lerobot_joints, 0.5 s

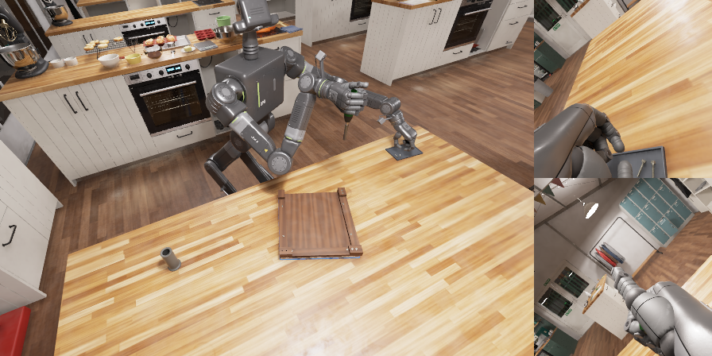R joints 51 0 -36 122 148 93 -61, 536 -59 464, 90 44 -2, 44 -90 1, 0, tips 66 95 80, 22 42 71, 5 42 72, -11 39 71, -29 45 75. L joints 49 39 -43 68 53 -47 1, 640 315 39, 11 -3 -99, -97 24 -11, 3, tips 18 -34 106, 18 -60 108, 7 -43 74, -10 -40 66, -21 -39 59. Torso joints 283. Base. Camera 724 -846 850, -46 56 -69, 81 58 -7
{"right_j1.pos": 50.9, "right_j2.pos": -0.3, "right_j3.pos": -36.1, "right_j4.pos": 122.4, "right_j5.pos": 147.7, "right_j6.pos": 92.6, "right_j7.pos": -61.4, "right_grip.pos": 0, "right_thumb_x.pos": 65.6, "right_thumb_y.pos": 95.2, "right_thumb_z.pos": 79.6, "right_index_x.pos": 22.0, "right_index_y.pos": 42.3, "right_index_z.pos": 71.3, "right_middle_x.pos": 5.3, "right_middle_y.pos": 41.8, "right_middle_z.pos": 71.9, "right_ring_x.pos": -11.3, "right_ring_y.pos": 39.5, "right_ring_z.pos": 71.5, "right_little_x.pos": -28.7, "right_little_y.pos": 44.8, "right_little_z.pos": 74.6, "left_j1.pos": 49.1, "left_j2.pos": 39.2, "left_j3.pos": -43.1, "left_j4.pos": 67.9, "left_j5.pos": 53.4, "left_j6.pos": -47.5, "left_j7.pos": 1.2, "left_grip.pos": 3, "left_thumb_x.pos": 17.7, "left_thumb_y.pos": -33.6, "left_thumb_z.pos": 106.1, "left_index_x.pos": 18.0, "left_index_y.pos": -60.3, "left_index_z.pos": 107.9, "left_middle_x.pos": 6.6, "left_middle_y.pos": -43.0, "left_middle_z.pos": 73.9, "left_ring_x.pos": -9.8, "left_ring_y.pos": -40.4, "left_ring_z.pos": 66.0, "left_little_x.pos": -21.2, "left_little_y.pos": -38.8, "left_little_z.pos": 59.4, "t1.pos": 283.2, "forward.pos": 0.0, "left.pos": 0.0, "turn_left.pos": 0.0}

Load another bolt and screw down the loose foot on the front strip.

{"right_j1.pos": 51.1, "right_j2.pos": -0.4, "right_j3.pos": -36.1, "right_j4.pos": 122.4, "right_j5.pos": 147.9, "right_j6.pos": 92.9, "right_j7.pos": -61.7, "right_grip.pos": 0, "right_thumb_x.pos": 63.9, "right_thumb_y.pos": 95.6, "right_thumb_z.pos": 80.0, "right_index_x.pos": 22.3, "right_index_y.pos": 43.5, "right_index_z.pos": 68.6, "right_middle_x.pos": 5.6, "right_middle_y.pos": 42.7, "right_middle_z.pos": 68.1, "right_ring_x.pos": -11.4, "right_ring_y.pos": 39.7, "right_ring_z.pos": 68.6, "right_little_x.pos": -28.8, "right_little_y.pos": 45.0, "right_little_z.pos": 73.5, "left_j1.pos": 46.9, "left_j2.pos": 37.0, "left_j3.pos": -43.4, "left_j4.pos": 64.1, "left_j5.pos": 51.6, "left_j6.pos": -43.3, "left_j7.pos": 1.2, "left_grip.pos": 3, "left_thumb_x.pos": 17.7, "left_thumb_y.pos": -33.6, "left_thumb_z.pos": 106.1, "left_index_x.pos": 18.1, "left_index_y.pos": -60.0, "left_index_z.pos": 107.5, "left_middle_x.pos": 6.6, "left_middle_y.pos": -43.1, "left_middle_z.pos": 74.2, "left_ring_x.pos": -9.8, "left_ring_y.pos": -40.5, "left_ring_z.pos": 66.2, "left_little_x.pos": -21.6, "left_little_y.pos": -38.6, "left_little_z.pos": 58.9, "t1.pos": 283.2, "forward.pos": 0.0, "left.pos": 0.0, "turn_left.pos": 0.0}
